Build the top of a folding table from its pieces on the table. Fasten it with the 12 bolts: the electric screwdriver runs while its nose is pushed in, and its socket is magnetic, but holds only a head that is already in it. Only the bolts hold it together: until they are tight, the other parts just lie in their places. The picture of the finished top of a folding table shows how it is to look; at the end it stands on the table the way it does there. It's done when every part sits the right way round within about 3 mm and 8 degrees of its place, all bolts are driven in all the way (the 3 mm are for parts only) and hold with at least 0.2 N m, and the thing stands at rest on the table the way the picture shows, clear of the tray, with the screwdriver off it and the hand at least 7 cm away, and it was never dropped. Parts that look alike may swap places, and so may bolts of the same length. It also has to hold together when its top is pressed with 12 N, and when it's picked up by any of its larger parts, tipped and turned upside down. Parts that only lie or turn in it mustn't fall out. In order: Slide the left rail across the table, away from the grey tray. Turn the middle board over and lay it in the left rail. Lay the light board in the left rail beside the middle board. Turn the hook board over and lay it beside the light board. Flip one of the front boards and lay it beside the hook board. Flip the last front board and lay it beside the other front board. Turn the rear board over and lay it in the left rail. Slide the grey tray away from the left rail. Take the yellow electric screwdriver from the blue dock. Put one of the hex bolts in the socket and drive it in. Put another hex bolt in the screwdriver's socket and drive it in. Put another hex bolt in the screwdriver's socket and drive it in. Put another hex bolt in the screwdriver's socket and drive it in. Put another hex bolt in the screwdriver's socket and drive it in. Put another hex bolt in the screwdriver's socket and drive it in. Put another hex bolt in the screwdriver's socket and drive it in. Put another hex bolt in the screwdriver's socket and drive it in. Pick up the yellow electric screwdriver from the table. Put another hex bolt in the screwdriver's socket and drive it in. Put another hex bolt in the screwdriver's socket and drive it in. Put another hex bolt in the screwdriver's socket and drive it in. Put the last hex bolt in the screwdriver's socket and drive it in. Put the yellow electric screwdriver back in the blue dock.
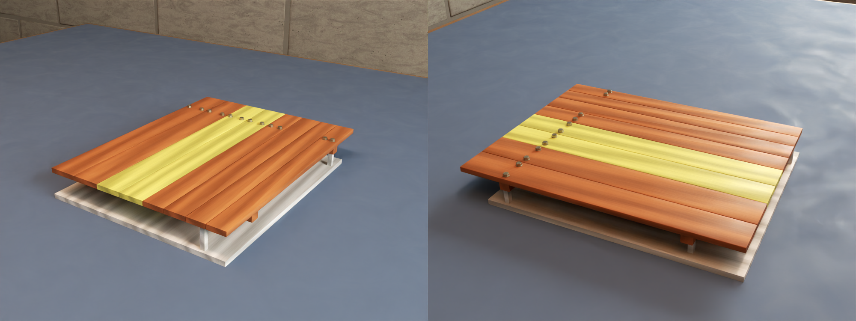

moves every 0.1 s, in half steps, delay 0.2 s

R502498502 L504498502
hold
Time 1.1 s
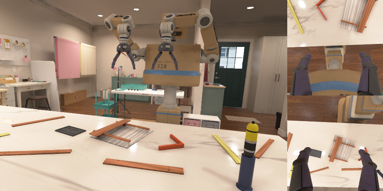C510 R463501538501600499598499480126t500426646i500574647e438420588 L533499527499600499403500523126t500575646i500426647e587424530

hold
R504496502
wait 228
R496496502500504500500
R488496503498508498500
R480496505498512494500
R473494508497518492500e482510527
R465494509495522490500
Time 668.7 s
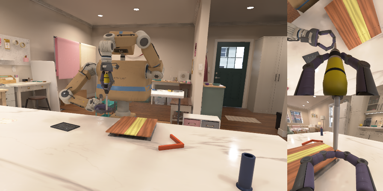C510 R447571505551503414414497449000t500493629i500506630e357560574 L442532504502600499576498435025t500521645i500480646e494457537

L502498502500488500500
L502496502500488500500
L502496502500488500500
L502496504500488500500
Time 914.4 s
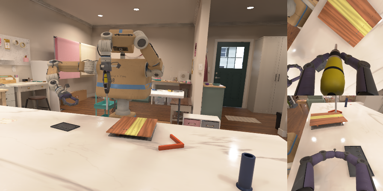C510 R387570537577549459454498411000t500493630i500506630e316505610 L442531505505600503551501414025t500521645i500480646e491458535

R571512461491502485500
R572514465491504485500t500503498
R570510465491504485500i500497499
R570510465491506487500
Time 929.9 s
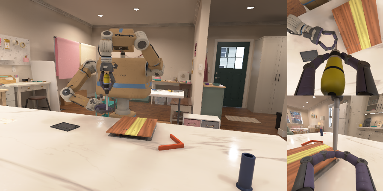C510 R447571505551502414414498449000t500493629i500506630e358557575 L442532503502600506586501448025t500521645i500480646e492460531

L502498504
hold
hold
hold
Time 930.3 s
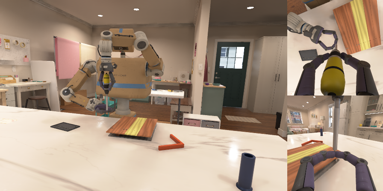C510 R447571505551503414414498449000t500493629i500506630e358557575 L442532503502600506587501452025t500521645i500480646e492461531

Le492514495
hold
hold
hold
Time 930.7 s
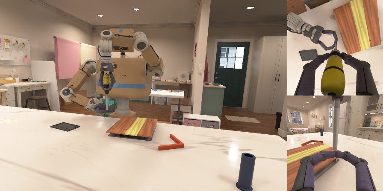C510 R447571505551503414414498449000t500493629i500506630e358557575 L442532503502600506587501451025t500521645i500480646e492462530

hold
hold
hold
hold
Li500535481
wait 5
L502496504
L502494504
hold
Le500494506
hold
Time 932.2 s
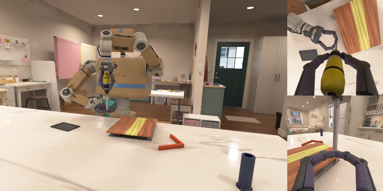C510 R447571505551502414414498449000t500493629i500506630e358557575 L442532503502600506587501451025t500521645i500480646e491462530

hold
hold
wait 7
Rt500502499i500499500
Rt500501500i500499500
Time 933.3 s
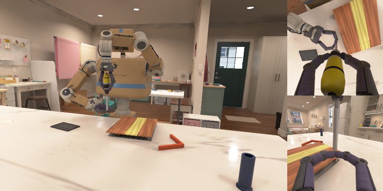C510 R447571505551503414414498449000t500493629i500506630e358557575 L442532503502600506587501451025t500521645i500480646e492461531

Rt500498500i500502500
Rt500496500i500504500
Rt500490500i500510500
Rt500492500
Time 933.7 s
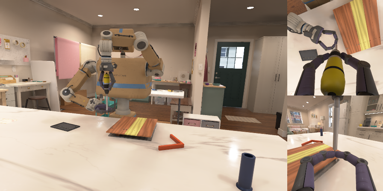C510 R447571505551503414414498449000t500492630i500506630e358557575 L442532503502600506587501451025t500521645i500480646e492461531

hold
hold
hold
hold
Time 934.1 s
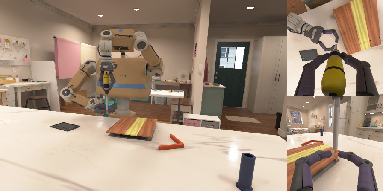C510 R447571505551503414414498449015t500484630i500515630e358557575 L442532503502600506587501451025t500521645i500480646e492461531

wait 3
R500498502
R499500508
R493504517
R490508523
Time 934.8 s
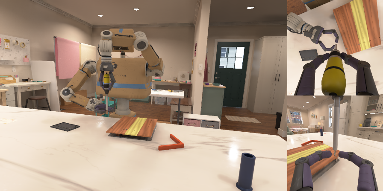C510 R447571505551503414414498449016t500483630i500516630e358557575 L442532503502600506587501451025t500521645i500480646e492461531

R488508525
R490506521
R497502510
hold
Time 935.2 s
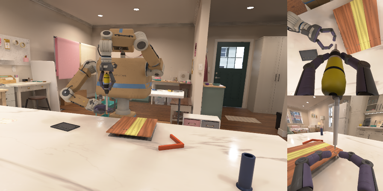C510 R445573509551503414414498449016t500483630i500516630e356558578 L442532503502600506587501451025t500521645i500480646e492461531

R502498502 L504496502
hold
hold
hold
hold
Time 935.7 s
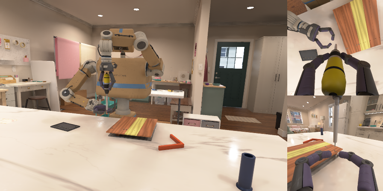C510 R444574510551503414414498449016t500483630i500516630e356558579 L442532503502600506587501451025t500521645i500480646e492461531

hold
hold
hold
hold
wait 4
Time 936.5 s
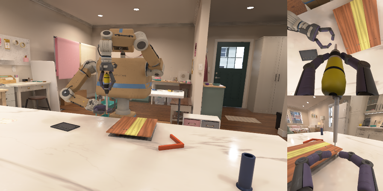C510 R444574510551503414414498449016t500483630i500516630e356558579 L442532503502600506587501451025t500521645i500480646e492461531

hold
hold
hold
hold
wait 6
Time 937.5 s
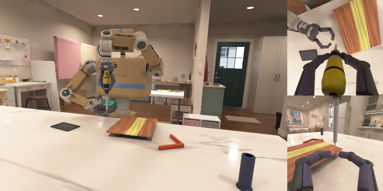C510 R444574510551503414414498449016t500483630i500516630e356558579 L442532503502600506587501451025t500521645i500480646e492461531

hold
hold
hold
hold
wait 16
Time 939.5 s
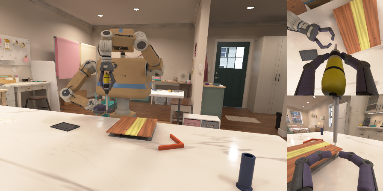C510 R444574510551503414414498449016t500483630i500516630e356558579 L442532503502600506587501451025t500521645i500480646e492461531

hold
hold
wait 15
R500498502500498502500t500498500i500502500
R492498501495494508500 L508498499500508500500
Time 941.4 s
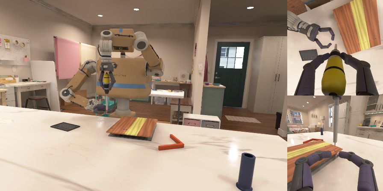C510 R444574510551503414414498449016t500483630i500516630e356558579 L442532503502600506587501451025t500521645i500480646e492461531

R484500499489486517500e465464485 L514500495500516500500e510494499
R468502496480472530500 L525504488500530500500
R452504496473460544500 L535506481500542500500
R433506495468450557500 L540508475500554502500
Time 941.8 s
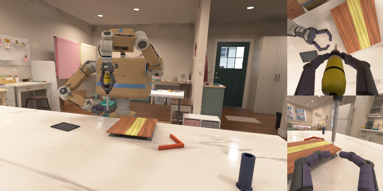C510 R441574510557503418419487443019t500482630i500518630e352555578 L444532502503600506583501444025t500521645i500480646e493460531

R423506494465444565500 L544510473500562502500
R421504494463440569500e446372478 L548512472500564500500
R421504494465438573500 L550512472500564500500
R419504492470440576500e484386477 L550512470500566502500
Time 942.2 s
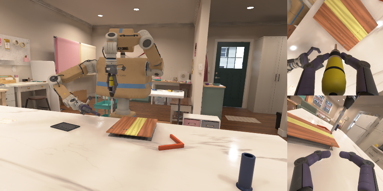C510 R428576508577511437451449430020t500481630i500518630e335534575 L451535498504600505558502419025t500521645i500480646e499459529

R419502492474442576500e498400476 L548510470500564502500
R415502492478442580500e514404467 L548510470500566500500e519506491
R415504494484444583500e531410458 L548512470500566500500e519514483
R417504494492450585500e550414448 L546510470500562500500
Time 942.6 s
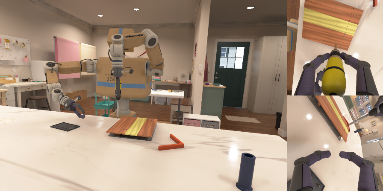C510 R407578506582549470525423442020t500481630i500518630e331510571 L462539492505600503507503400025t500521645i500480646e505457527

R417512494497454589500e568426439 L546510470500560500500e519516483
R423524496502462586500e583448432 L538508475498554500500
R434534497508470584500e597472427 L535508479500548500500e515514485
R452542500509482570500 L527506486500538500500
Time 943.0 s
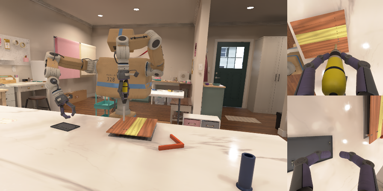C510 R388581504547588489581452465020t500481630i500518630e338493563 L473542487506600501463503407025t500521645i500480646e510459524

R470542498508490554500e582520446 L521502490500526500500
R486528499507494534500 L512496495498516500500e501510492
R496518504503498518500 L508498499498510500500
R498510504501500508500 L506500502500506500500
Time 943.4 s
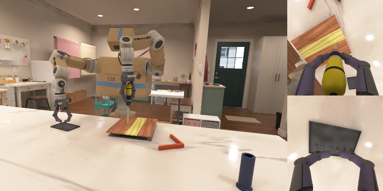C510 R378588503509600497596491474020t500481630i500518630e355491551 L478543484506600500442503418025t500521645i500480646e513460522

hold
R500500504
hold
hold
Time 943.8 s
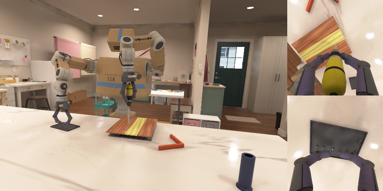C510 R377591503501600499597499475020t500481630i500518630e359493548 L479543483506600499438503422025t500522645i500480646e515462521

hold
hold
hold
hold
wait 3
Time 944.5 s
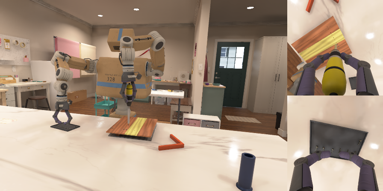C510 R377591503501600499597499475020t500481630i500518630e359493548 L479544483506600499438503422025t500522645i500480646e514462521

hold
hold
hold
hold
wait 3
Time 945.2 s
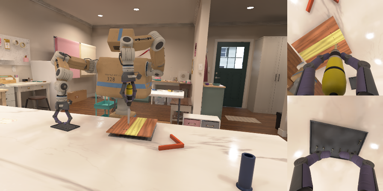C510 R377591503501600499597499475020t500481630i500518630e359493548 L479544483506600499438503422025t500522645i500480646e514462521

hold
hold
hold
hold
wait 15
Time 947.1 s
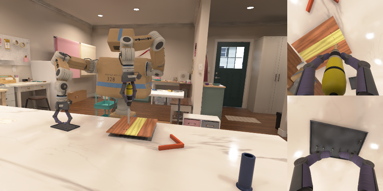C510 R377591503501600499597499475020t500481630i500518630e359493548 L479544483506600499438503422025t500522645i500480646e514462521

hold
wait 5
R500502504
R500508504
R500512502
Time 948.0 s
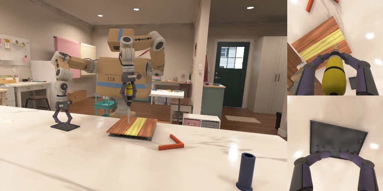C510 R377591503501600499597499475020t500481630i500518630e359493548 L479544483506600499438503422025t500522645i500480646e514462521

R502512502
R502510504
R502506504
R504502502
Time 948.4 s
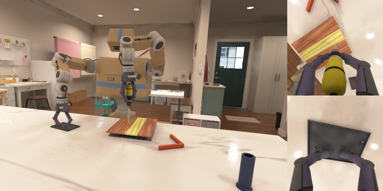C510 R377594503501600499597499475020t500481630i500518630e359495548 L479544483506600499438503422025t500522645i500480646e514462521

R508498499
R510496499
R512498499
R512498499
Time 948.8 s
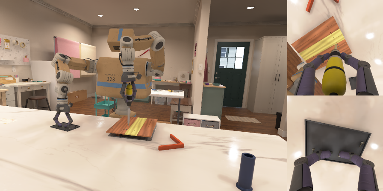C510 R377595503501600499597499475020t500481630i500518630e360496548 L479544483506600499438503422025t500522645i500480646e514462521

R508496501
R504492502
R502488502t500504500i500497500
R498482502502514500500t500506500i500495500
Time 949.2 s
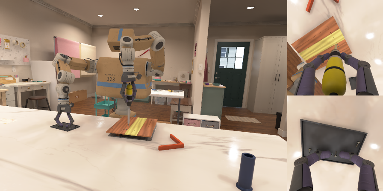C510 R380595502501600499597499475020t500481630i500518630e361496547 L479544483506600499438503422025t500522645i500480646e514462521

R494480502504532500500
R488484499508558495500t500504500i500495500
R484490499510582493500t500499500i500498499
R482494501508586493500t500501499i500495498
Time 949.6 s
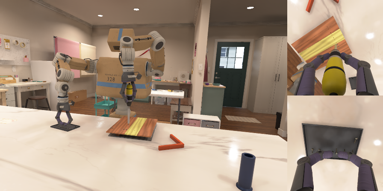C510 R379592502501600500591499459010t500487630i500514630e361495547 L479544483506600499438503422025t500522645i500480646e514462521

R484494501506574494500t500502499i500495498
R490496503504550496500t500503499
R496496502502522498500i500497499
Rt500499501i500503502
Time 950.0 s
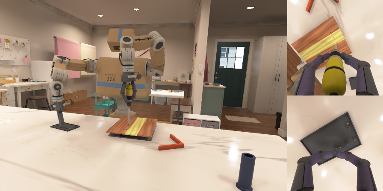C510 R375591503507600504558499418005t500488629i500509629e358499548 L479544483506600499438503422025t500522645i500480646e514462521

hold
R500498504500500500500t500499501
hold
hold
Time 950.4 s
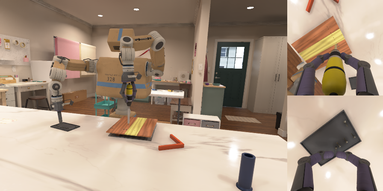C510 R375591503509600504549499413005t500488630i500510630e358500548 L479544483506600499438503422025t500522645i500480646e514462521

hold
hold
hold
hold
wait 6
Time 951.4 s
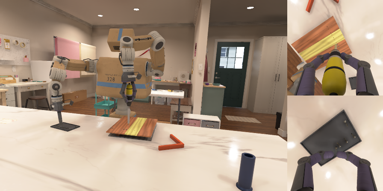C510 R375591503509600504549499413006t500488630i500511630e357500548 L479544483506600499438503422025t500522645i500480646e514462521

hold
hold
hold
hold
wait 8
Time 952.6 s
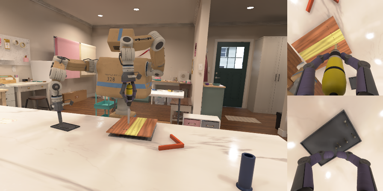C510 R375591503509600504549499413006t500488630i500511630e357500548 L479544483506600499438503422025t500522645i500480646e514462521

hold
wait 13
R500504502500494500500
R500512498500488500500
R500516498500490500500
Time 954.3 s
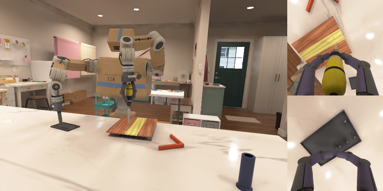C510 R374591503509600504549499413006t500488630i500511630e357500548 L479544483506600499438503422025t500522645i500480646e514462521

R500516500500494500500
R500512502
R502508504
R502504504
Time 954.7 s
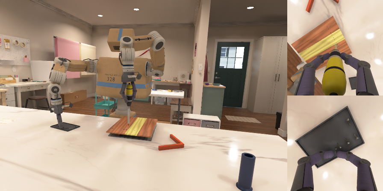C510 R374595502509600505555499416006t500488630i500511630e360502547 L479544483506600499438503422025t500522645i500480646e514462521

hold
R500500504
hold
R500502504t500502499i500498499
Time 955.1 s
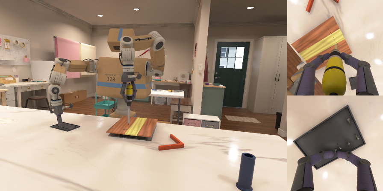C510 R374596502508600505555499416005t500488630i500510630e360503547 L479543483506600499438503422025t500522645i500480646e514462521

R500504504t500504498i500495498
R500504504500500500500t500505497i500494497
R500504504t500504498i500495498 Li500534482
Ri500496499
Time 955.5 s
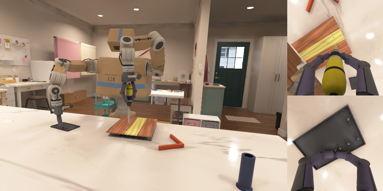C510 R374596502509600504555499416000t500491628i500507628e360504547 L479544483506600499438503422025t500522645i500480646e514462521

hold
Rt500503499
hold
hold
hold
